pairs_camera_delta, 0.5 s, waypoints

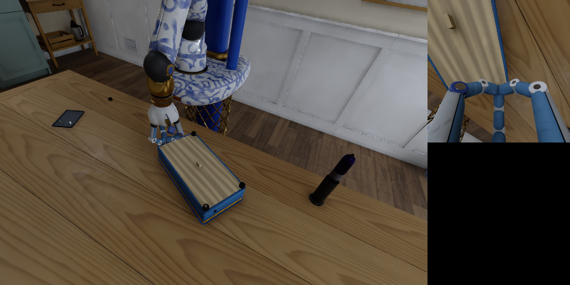R -161 -7 676, -10 73 68, -99 -14 1, 1, tips 0 -8 132, 7 4 131, -7 4 132. Base. Camera 577, 9 -73 -68

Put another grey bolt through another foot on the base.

position x=+179 y=+76 z=-60 rotation rx=+1.9 ry=-13.7 rz=-13.0 grip=-1 thumb thumb_x=+0 thumb_y=+1 thumb_z=+0 index index_x=-4 index_y=-2 index_z=-3 middle middle_x=+5 middle_y=-1 middle_z=-3 | base forward=+0 left=+0 turn_left=+0.0
